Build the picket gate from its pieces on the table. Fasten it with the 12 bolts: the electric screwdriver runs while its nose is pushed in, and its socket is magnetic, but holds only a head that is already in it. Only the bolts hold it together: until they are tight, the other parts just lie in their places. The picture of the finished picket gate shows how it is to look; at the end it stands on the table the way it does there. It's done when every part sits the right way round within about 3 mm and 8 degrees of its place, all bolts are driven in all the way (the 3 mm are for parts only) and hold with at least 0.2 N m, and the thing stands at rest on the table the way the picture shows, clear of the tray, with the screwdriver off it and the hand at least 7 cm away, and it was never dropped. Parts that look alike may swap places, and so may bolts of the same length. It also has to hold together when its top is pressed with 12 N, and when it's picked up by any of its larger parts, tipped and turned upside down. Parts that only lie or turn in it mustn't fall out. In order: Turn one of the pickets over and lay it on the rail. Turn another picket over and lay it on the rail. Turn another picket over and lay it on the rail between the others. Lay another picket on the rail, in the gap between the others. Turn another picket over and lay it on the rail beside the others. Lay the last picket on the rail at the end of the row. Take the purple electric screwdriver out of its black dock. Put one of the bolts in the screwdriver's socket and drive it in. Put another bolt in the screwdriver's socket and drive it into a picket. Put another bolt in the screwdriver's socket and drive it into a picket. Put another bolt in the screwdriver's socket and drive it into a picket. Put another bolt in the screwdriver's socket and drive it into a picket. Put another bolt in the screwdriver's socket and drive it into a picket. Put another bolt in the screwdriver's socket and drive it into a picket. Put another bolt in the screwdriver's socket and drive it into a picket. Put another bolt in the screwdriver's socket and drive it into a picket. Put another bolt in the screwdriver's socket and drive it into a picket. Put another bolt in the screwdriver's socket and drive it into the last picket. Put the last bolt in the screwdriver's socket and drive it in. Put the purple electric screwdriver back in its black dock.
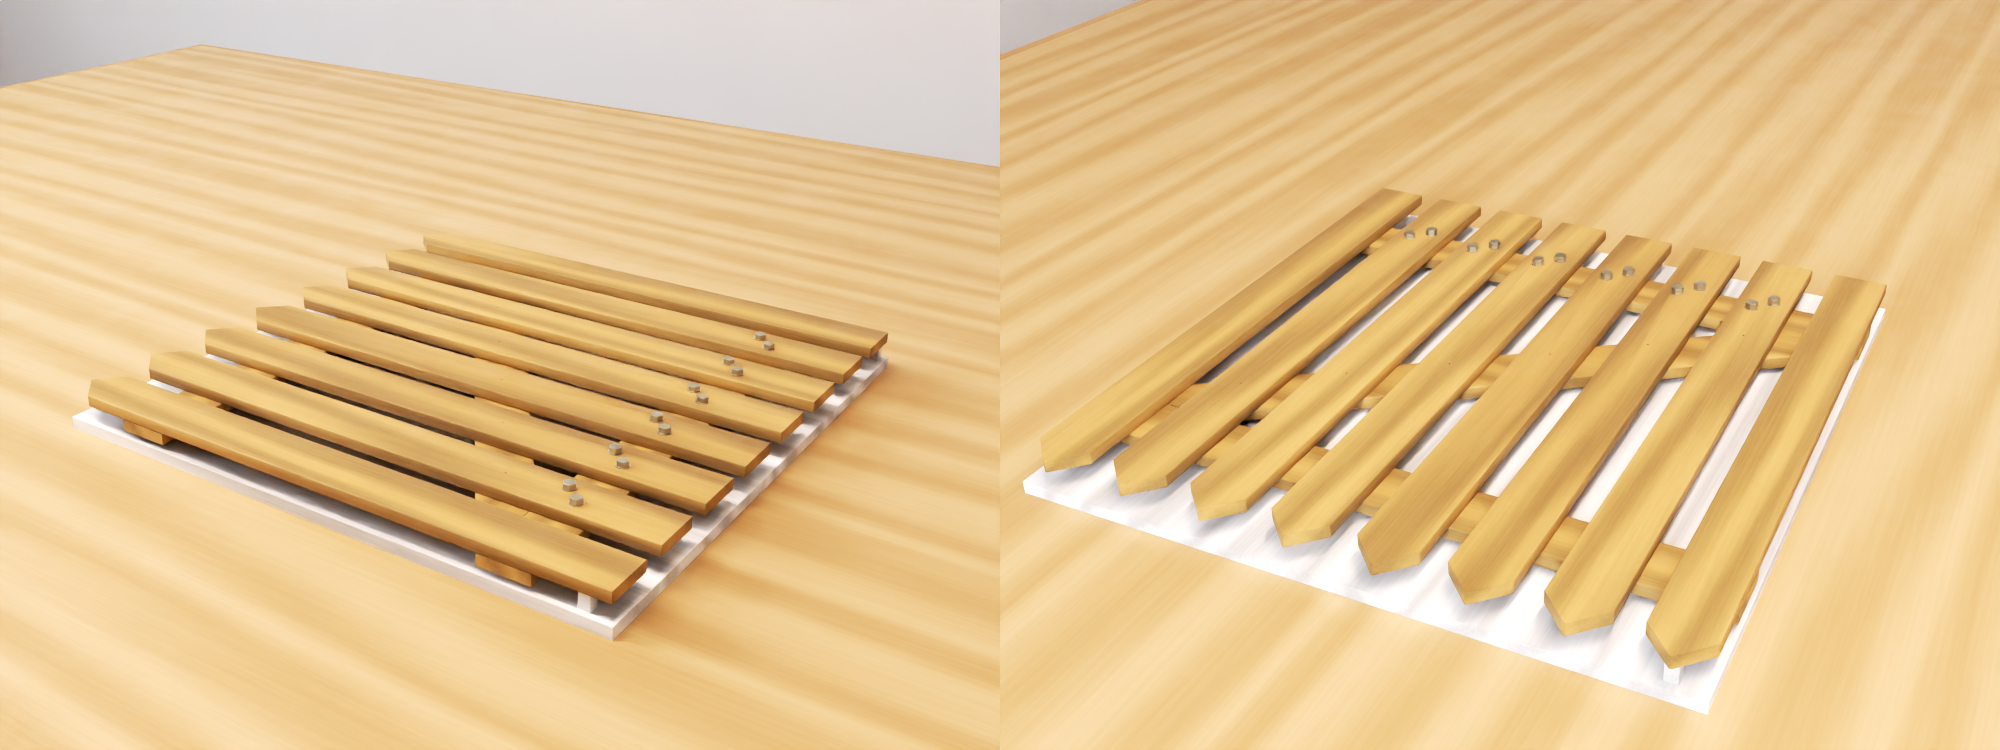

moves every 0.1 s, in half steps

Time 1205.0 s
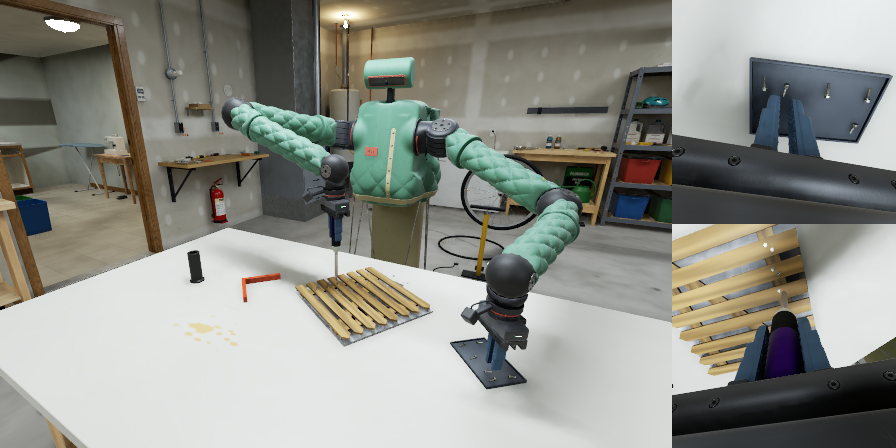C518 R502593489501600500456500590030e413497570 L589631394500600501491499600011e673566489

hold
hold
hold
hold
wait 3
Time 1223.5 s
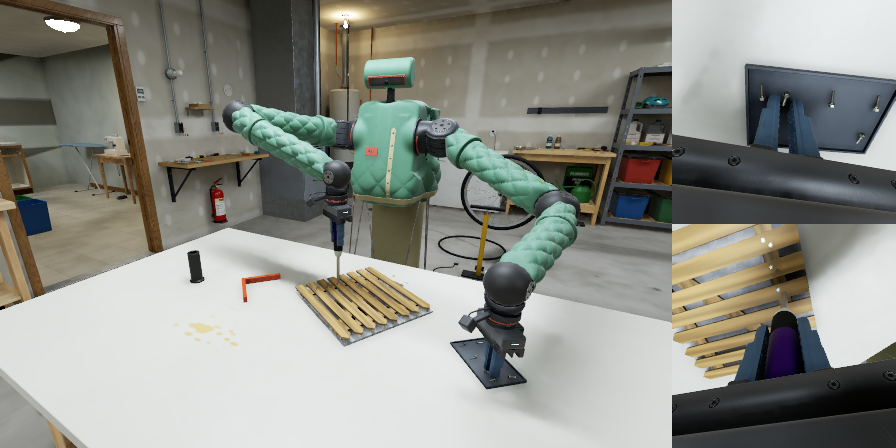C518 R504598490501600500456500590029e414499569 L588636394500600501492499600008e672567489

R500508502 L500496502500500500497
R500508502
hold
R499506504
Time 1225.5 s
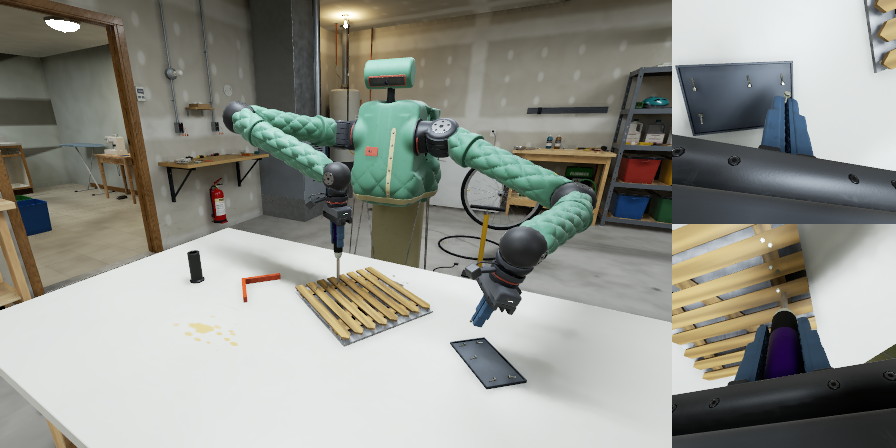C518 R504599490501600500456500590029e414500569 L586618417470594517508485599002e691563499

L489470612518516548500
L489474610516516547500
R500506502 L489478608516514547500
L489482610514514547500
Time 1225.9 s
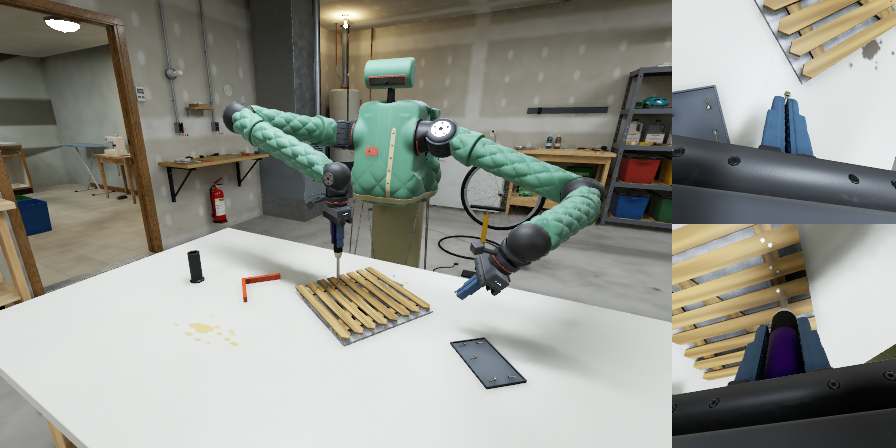C518 R504599490501600500456500590029e414500569 L584613440444577531525480595002e706561510

L491486612514514547500
R499506504 L491488612512512549500
L493494612511510551500
L493500608512508549500
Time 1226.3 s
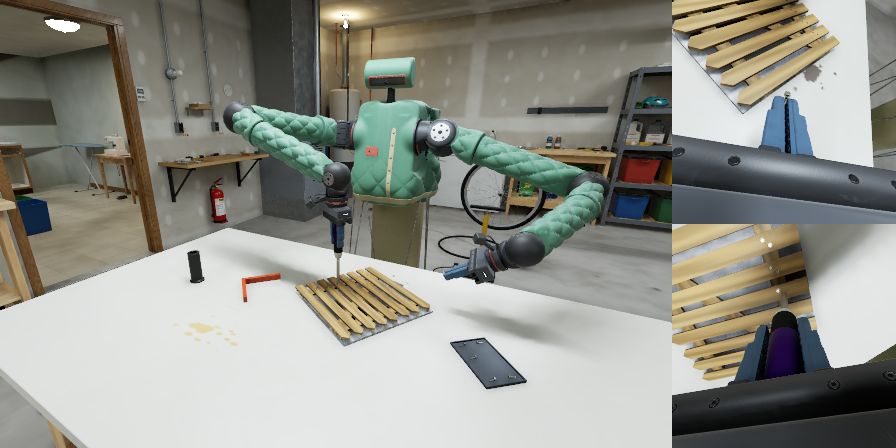C518 R504599490500600500456500590029e414501569 L582611463425550542540484590002e717558522

L494506606510508548500
L496508603508506548500
R500506502 L498510595508504546500
L498508581508504538500e507538530
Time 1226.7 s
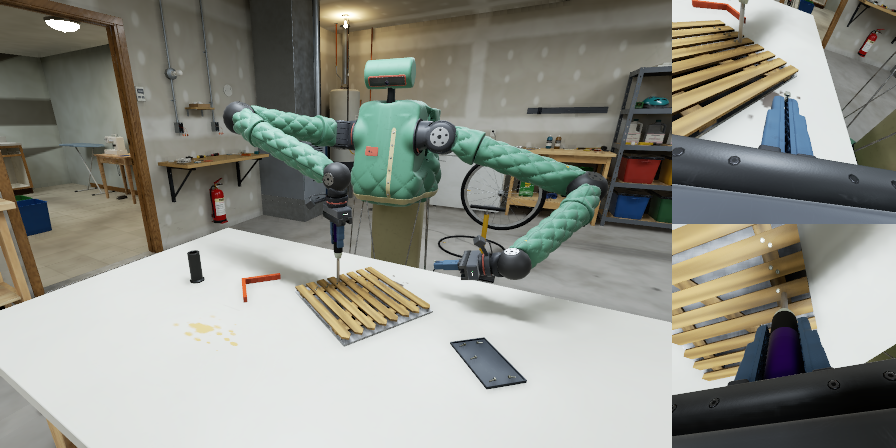C518 R504599490501600500456500590029e414501569 L581612484414519548548494588002e723561531

L500506559505504527500
L499502538503502517500
L501502520501500508500
L501498508499500504500
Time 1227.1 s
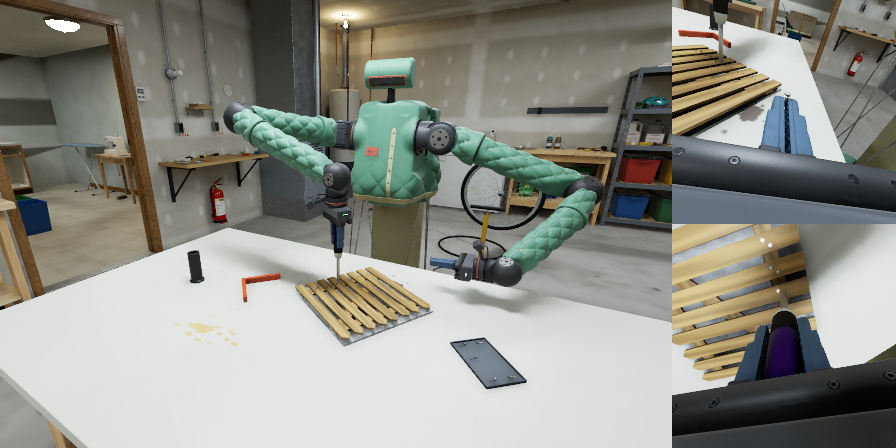C518 R504599490500600500456500590029e414501568 L581614493413506549549498587002e724564534

L499498504
hold
hold
hold
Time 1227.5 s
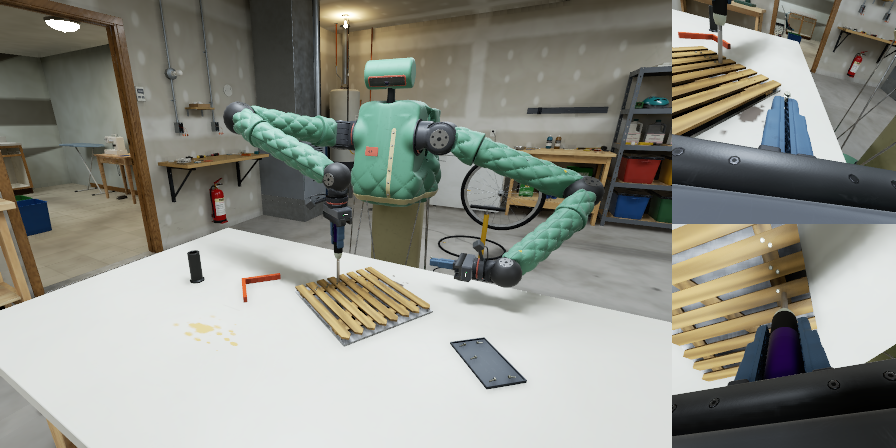C518 R504599490500600500456500590029e414501568 L581614493413505549549499587002e724564534

hold
hold
hold
hold
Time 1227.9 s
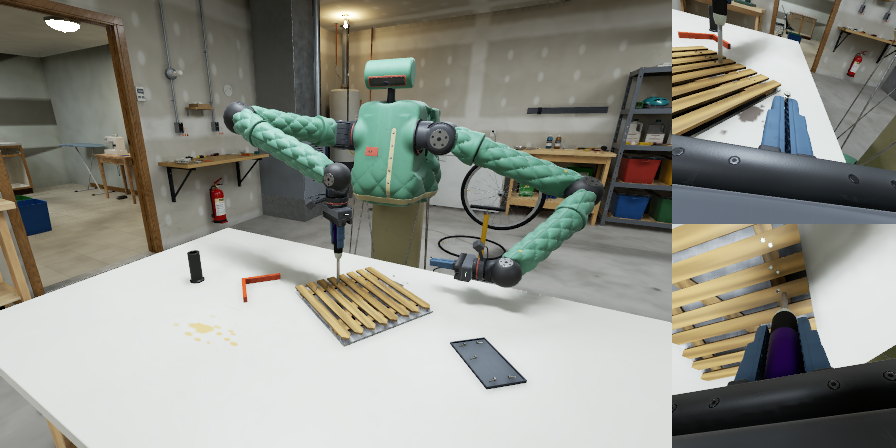C518 R504599490500600500455500589030e414501568 L581614493413505549550499587002e724564534

hold
hold
R499500504
R499498504
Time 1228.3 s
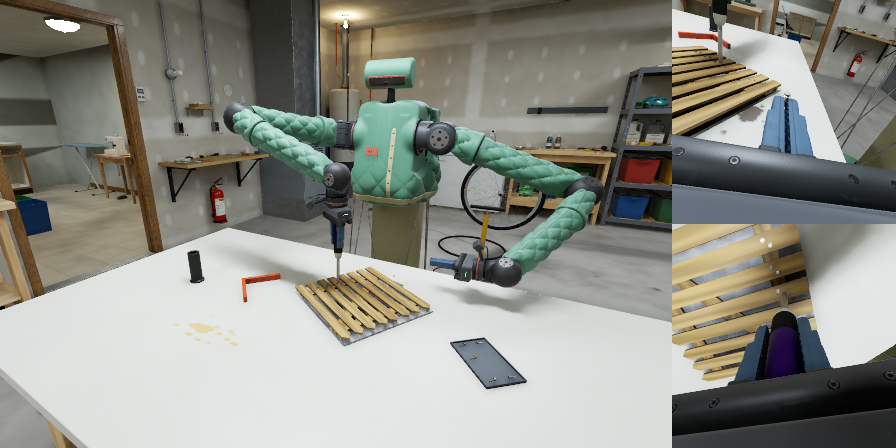C518 R504599490500600500456500590030e414501569 L581614493413505550550499587002e724564534

R500498502500498500500
R500498502
R499496504500496500500
R499494504
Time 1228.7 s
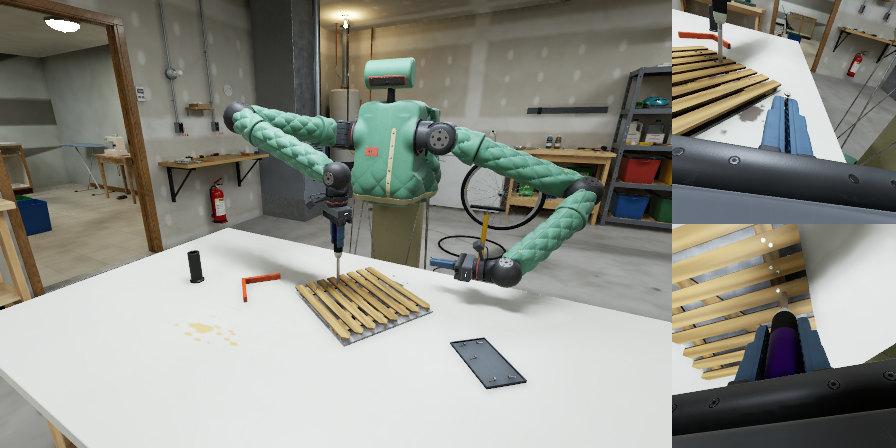C518 R504599490500600500454500589030e414501569 L581614493413505550550499587002e724564534

R499492504500496500500
R500488502
R499484504500498500500
R499486504
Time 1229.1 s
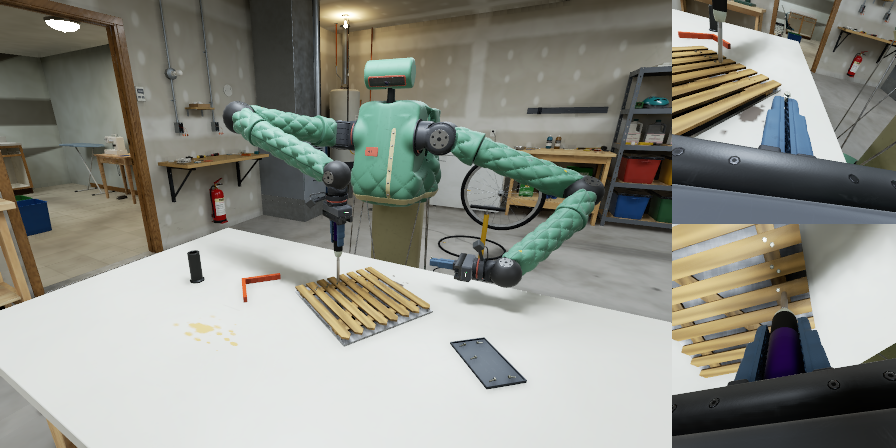C518 R504597490500600501453500588030e414500569 L581614493413505550550499587002e724564534

R499492504
R500494502
hold
hold
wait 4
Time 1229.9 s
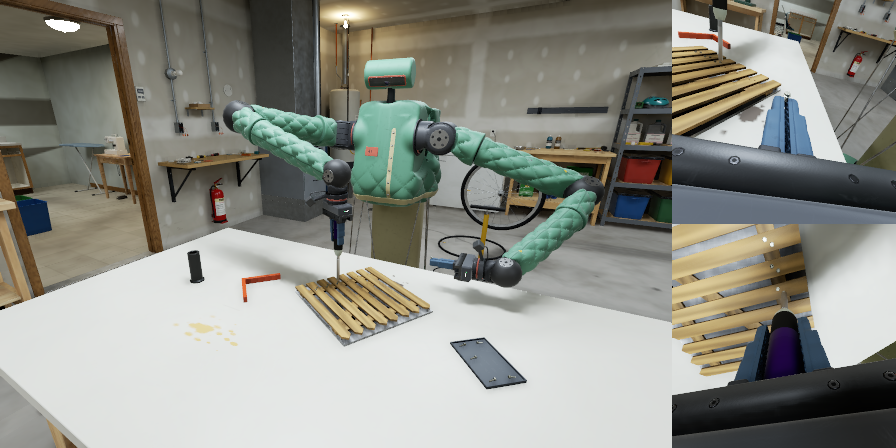C518 R504597490500600500452500588030e414500569 L581614493413505550550499587002e724564534

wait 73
R502492502
R504484503
R514474502
R528464503
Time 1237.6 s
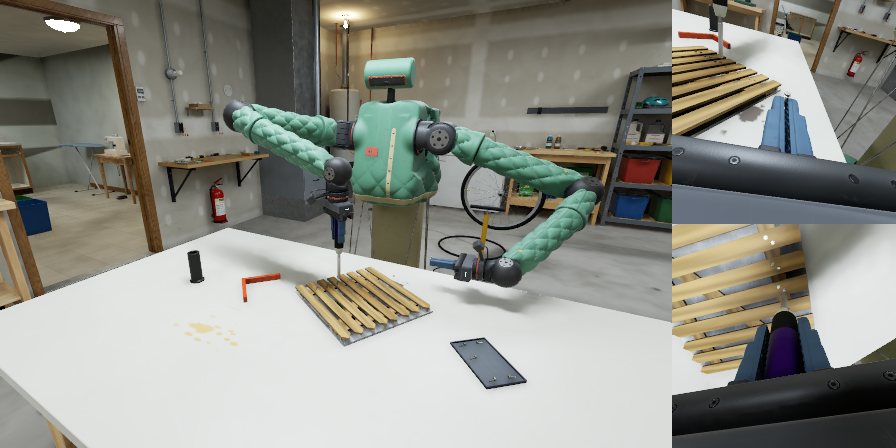C518 R505594490500600501453500588030e414499569 L581614493413505550550499587002e724564534

R546456504
R562448503e540476468
R575446503
R582450504500502500500
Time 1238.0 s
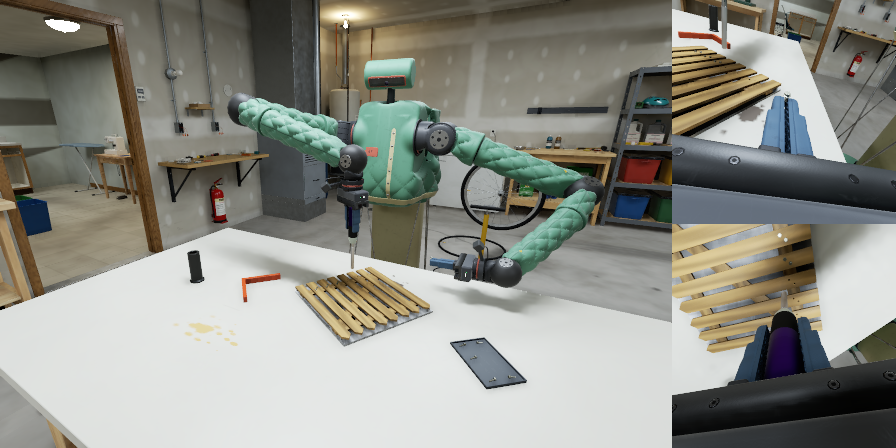C518 R518585490500600500452500588030e421493564 L581614493413505550550499587002e724564534

R586452505
R589454503498502498500e561482456
R589460503
R591464504
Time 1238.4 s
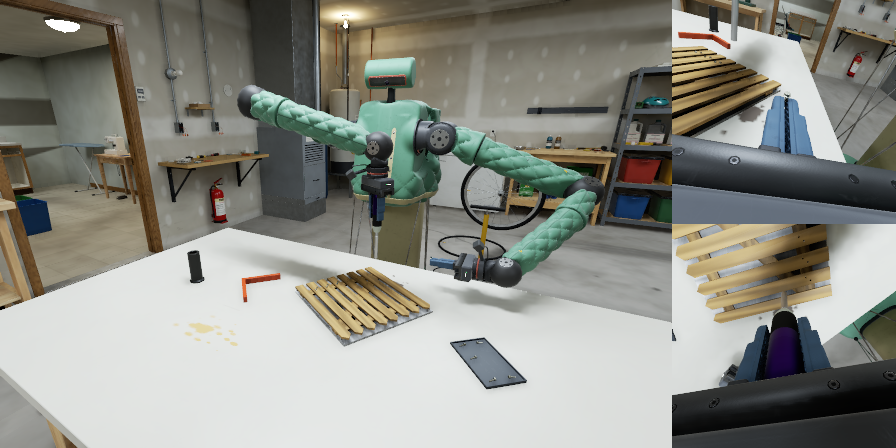C518 R537576490501600500454500589030e433487556 L581614493413505550550499587002e724564534

R595468504
R597468503500502500500e581490453
R597474503
R599482505
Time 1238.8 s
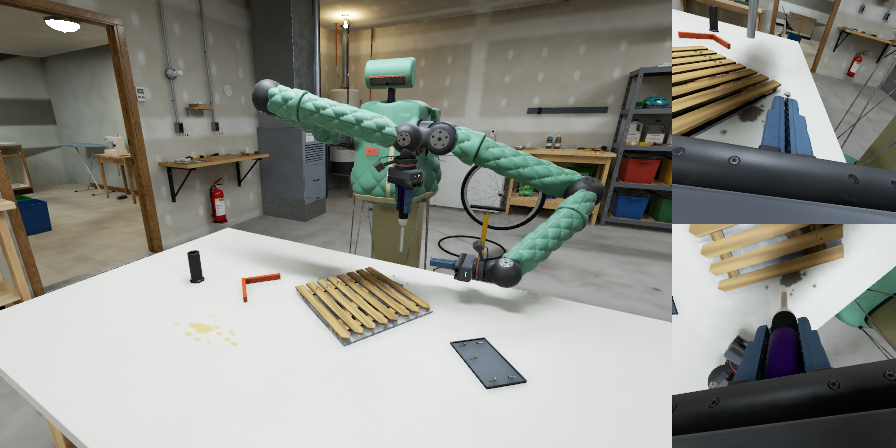C518 R558571490501600500455500589030e448484547 L581614493413505550550499587002e724564534

R592492506
R584498505500502498500
R562504503
R542508503
